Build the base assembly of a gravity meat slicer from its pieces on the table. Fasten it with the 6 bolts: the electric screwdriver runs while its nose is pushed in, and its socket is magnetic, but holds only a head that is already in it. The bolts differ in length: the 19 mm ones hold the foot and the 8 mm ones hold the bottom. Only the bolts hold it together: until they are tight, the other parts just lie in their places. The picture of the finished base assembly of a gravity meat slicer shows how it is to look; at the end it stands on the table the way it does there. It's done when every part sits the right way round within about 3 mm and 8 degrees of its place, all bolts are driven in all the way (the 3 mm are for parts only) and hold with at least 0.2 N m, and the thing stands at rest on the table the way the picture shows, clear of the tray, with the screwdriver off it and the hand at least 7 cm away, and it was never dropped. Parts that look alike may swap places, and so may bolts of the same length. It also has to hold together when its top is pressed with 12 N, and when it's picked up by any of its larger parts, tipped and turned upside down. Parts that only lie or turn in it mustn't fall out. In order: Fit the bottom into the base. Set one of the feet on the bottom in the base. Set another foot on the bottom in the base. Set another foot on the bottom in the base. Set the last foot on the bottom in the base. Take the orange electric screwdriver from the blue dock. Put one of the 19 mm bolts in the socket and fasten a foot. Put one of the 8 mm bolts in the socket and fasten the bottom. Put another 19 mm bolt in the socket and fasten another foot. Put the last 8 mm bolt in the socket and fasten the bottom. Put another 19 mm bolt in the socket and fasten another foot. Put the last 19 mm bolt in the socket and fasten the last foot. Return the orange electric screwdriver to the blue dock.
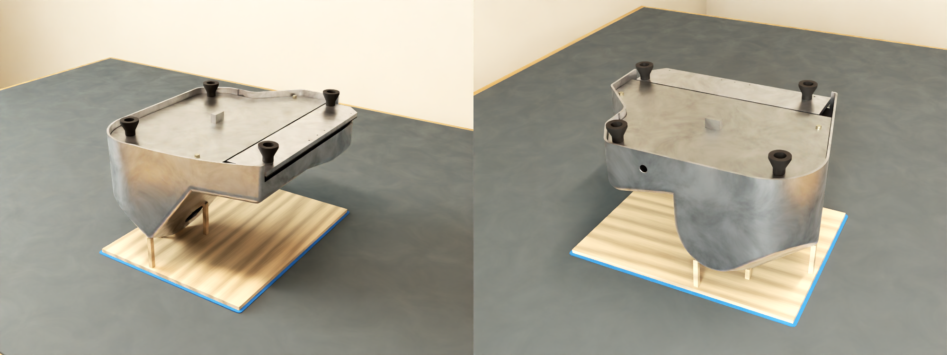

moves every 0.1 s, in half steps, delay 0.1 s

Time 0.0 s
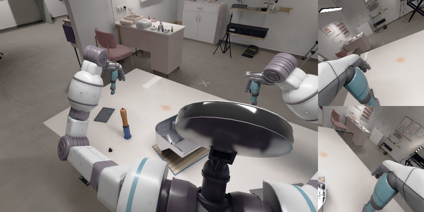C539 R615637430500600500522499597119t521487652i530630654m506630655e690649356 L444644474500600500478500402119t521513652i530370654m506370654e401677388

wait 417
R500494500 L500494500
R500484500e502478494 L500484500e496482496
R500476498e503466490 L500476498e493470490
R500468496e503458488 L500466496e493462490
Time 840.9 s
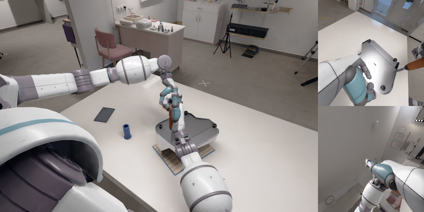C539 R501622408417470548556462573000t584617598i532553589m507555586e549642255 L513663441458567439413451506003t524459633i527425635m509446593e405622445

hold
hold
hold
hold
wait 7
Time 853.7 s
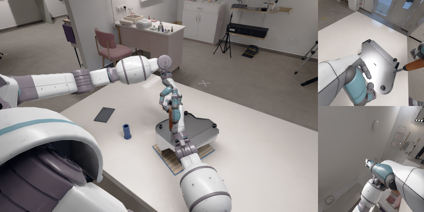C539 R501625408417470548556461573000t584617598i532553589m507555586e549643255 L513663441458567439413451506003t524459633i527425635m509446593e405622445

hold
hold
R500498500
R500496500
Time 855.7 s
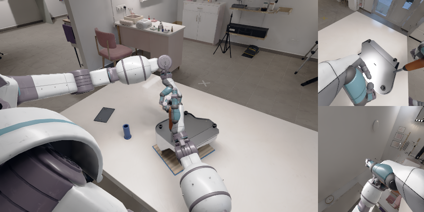C539 R501625408417471548556461573000t584617598i532553589m507555586e549643255 L513663441458567439413451506003t524459633i527425635m509446593e405622445

hold
R500500500
hold
hold
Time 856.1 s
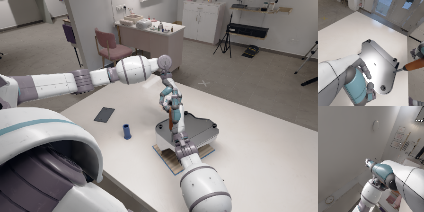C539 R501625408417470548556461573000t584617598i532553589m507555586e549643255 L513663441458567439413451506003t524459633i527425635m509446593e405622445

hold
hold
hold
hold
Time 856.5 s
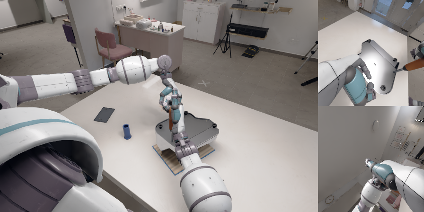C539 R501625408417471548556461573000t584617598i532553589m507555586e549643255 L513663441458567439413451506003t524459633i527425635m509446593e405622445

hold
hold
hold
hold
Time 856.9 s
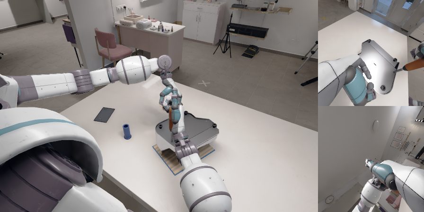C539 R501625408417471548556461573000t584617598i532553589m507555586e549643255 L513663441458567439413451506003t524459633i527425635m509446593e405622445

hold
hold
hold
hold
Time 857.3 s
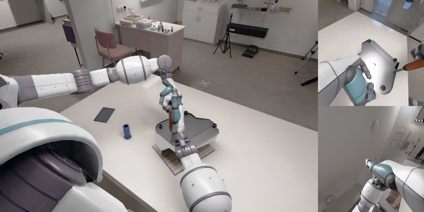C539 R501625408417471548556461573000t584617598i532553589m507555586e549643255 L513663441458567439413451506003t524459633i527425635m509446593e405622445

hold
hold
hold
hold
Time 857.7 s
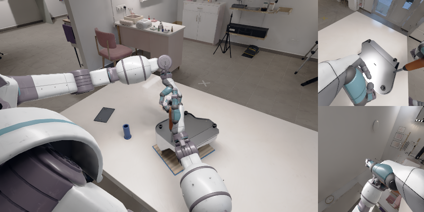C539 R501625408417471548556461573000t584617598i532553589m507555586e549643255 L513663441458567439413451506003t524459633i527425635m509446593e405622445

hold
hold
hold
hold
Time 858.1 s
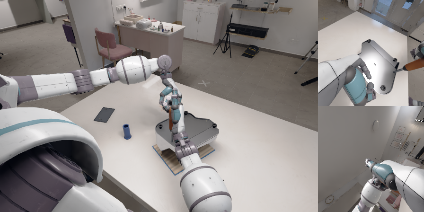C539 R501625408417471548556461573000t584617598i532553589m507555586e549643255 L513663441458567439413451506003t524459633i527425635m509446593e405622445

hold
hold
hold
hold
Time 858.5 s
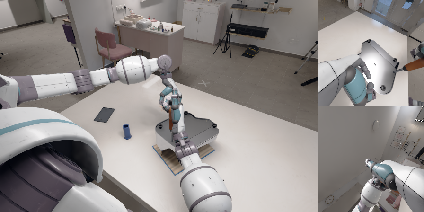C539 R501625408417471548556461573000t584617598i532553589m507555586e549643255 L513663441458567439413451506003t524459633i527425635m509446593e405622445

hold
hold
hold
hold
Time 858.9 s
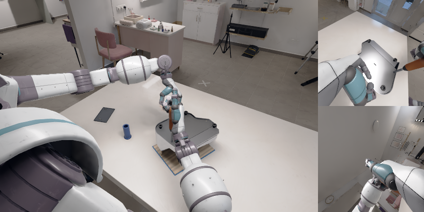C539 R501625408417471548556461573000t584617598i532553589m507555586e549643255 L513663441458567439413451506003t524459633i527425635m509446593e405622445

hold
hold
hold
hold
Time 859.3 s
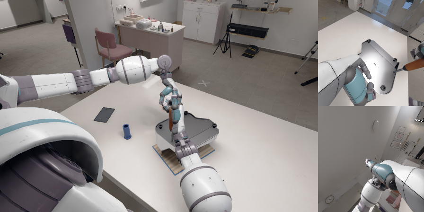C539 R501625408417471548556461573000t584617598i532553589m507555586e549643255 L513663441458567439413451506003t524459633i527425635m509446593e405622445

hold
hold
hold
hold
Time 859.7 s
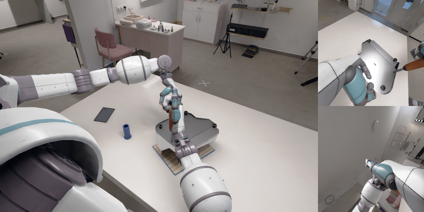C539 R501625408417471548556461573000t584617598i532553589m507555586e549643255 L513663441458567439413451506003t524459633i527425635m509446593e405622445

hold
hold
hold
hold
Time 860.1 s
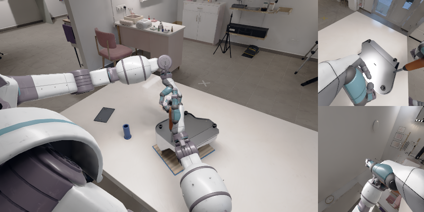C539 R501625408417471548556461573000t584617598i532553589m507555586e549643255 L513663441458567439413451506003t524459633i527425635m509446593e405622445

hold
hold
hold
hold
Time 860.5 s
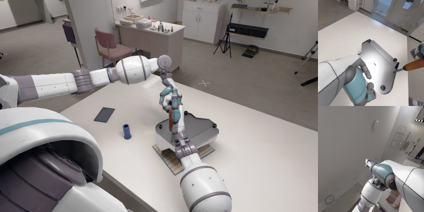C539 R501625408417471548556461573000t584617598i532553589m507555586e549643255 L513663441458567439413451506003t524459633i527425635m509446593e405622445

hold
hold
hold
R500502500
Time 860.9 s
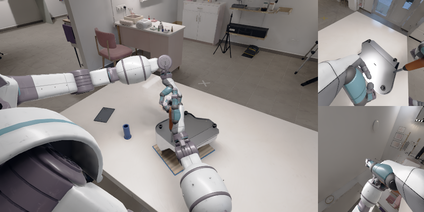C539 R501625408417471548556461573000t584617598i532553589m507555586e549643255 L513663441458567439413451506003t524459633i527425635m509446593e405622445

R500504500
R500508500
hold
hold
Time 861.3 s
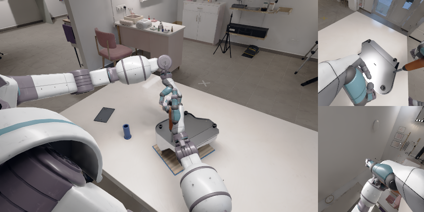C539 R501625408417471548556461573000t584617598i532553589m507555586e549643255 L513663441458567439413451506003t524459633i527425635m509446593e405622445

R502506500
R502508500
hold
R500506500
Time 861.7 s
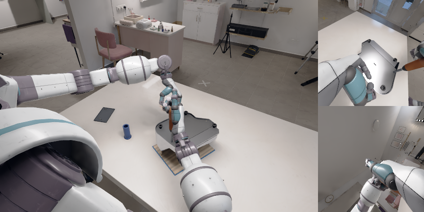C539 R501626408417472548556461574000t584617598i532553589m507555586e549643255 L513663441458567439413451506003t524459633i527425635m509446593e405622445

hold
R502508500
hold
hold
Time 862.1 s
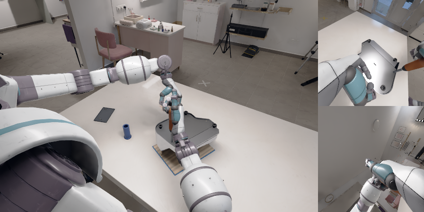C539 R501626408417472548555461574000t584617598i532553589m507555586e549643255 L513663441458567439413451506003t524459633i527425635m509446593e405622445

hold
R502506502
R502508502
hold
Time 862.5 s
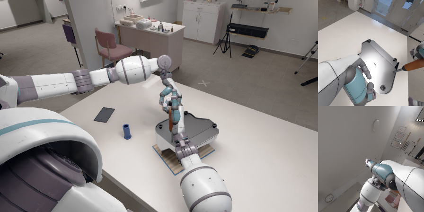C539 R501626408417472548555461574000t584617598i532553589m507555586e549643255 L513663441458567439413451506003t524459633i527425635m509446593e405622445

hold
R502506500500500504500
hold
R502508500
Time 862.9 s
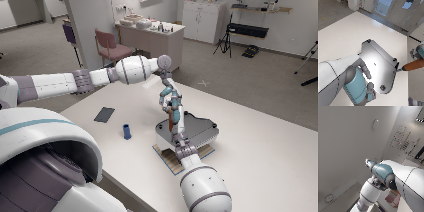C539 R501627408417472548555462574000t584617598i532553589m507555586e549643255 L513663441458567439413451506003t524459633i527425635m509446593e405622445

hold
R502508500502502504500
hold
hold
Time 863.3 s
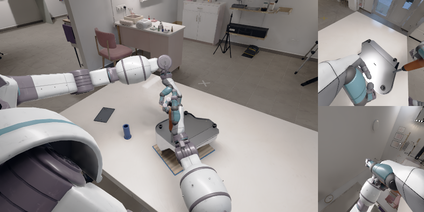C539 R501627408417471548556461573000t584617598i532553589m507555586e549643255 L513663441458567439413451506003t524459633i527425635m509446593e405622445

R502506500
R502506500502500506500
R502508500
hold
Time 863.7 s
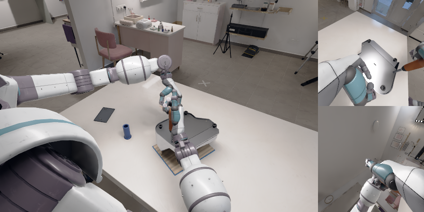C539 R501627408417471548556461573000t584617598i532553589m507555586e549644255 L513663441458567439413451506003t524459633i527425635m509446593e405622445

hold
hold
hold
Ri500501495
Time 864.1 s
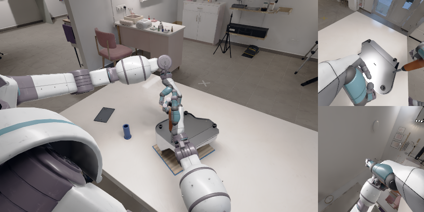C539 R501627408417471548556461573000t584617598i532553589m507555586e549644255 L513663441458567439413451506003t524459633i527425635m509446593e405622445

hold
hold
R502508500
hold
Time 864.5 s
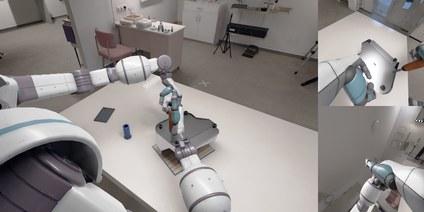C539 R501627408417471548556461573000t584617598i532553589m507555586e549643255 L513663441458567439413451506003t524459633i527425635m509446593e405622445

hold
hold
hold
hold
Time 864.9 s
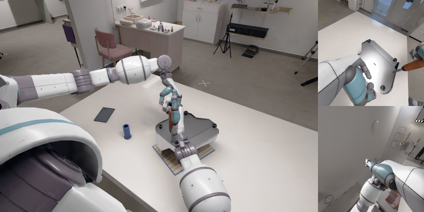C539 R501627408417471548556461573000t584617598i532553589m507555586e549644255 L513663441458567439413451506003t524459633i527425635m509446593e405622445

hold
hold
hold
hold
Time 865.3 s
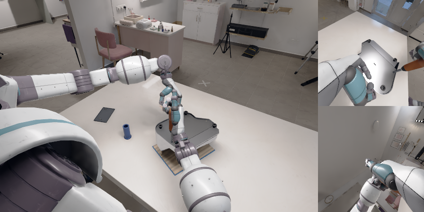C539 R501627408417471548556461573000t584617598i532553589m507555586e549644255 L513663441458567439413451506003t524459633i527425635m509446593e405622445

hold
hold
hold
hold
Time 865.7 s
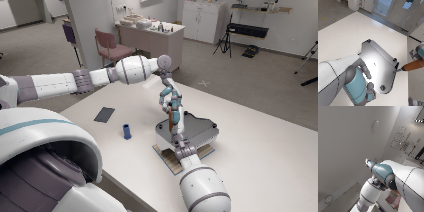C539 R501627408417471548556461573000t584617598i532553589m507555586e549644255 L513663441458567439413451506003t524459633i527425635m509446593e405622445

hold
hold
hold
hold
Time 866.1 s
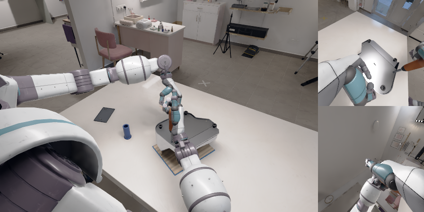C539 R501627408417471548556461573000t584617598i532553589m507555586e549644255 L513663441458567439413451506003t524459633i527425635m509446593e405622445

hold
hold
hold
hold
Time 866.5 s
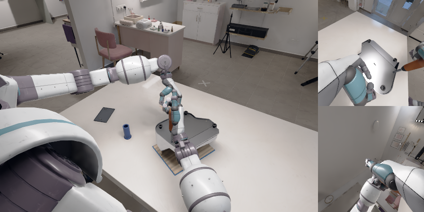C539 R501627408417471548556461573000t584617598i532553589m507555586e549644255 L513663441458567439413451506003t524459633i527425635m509446593e405622445

hold
hold
hold
hold
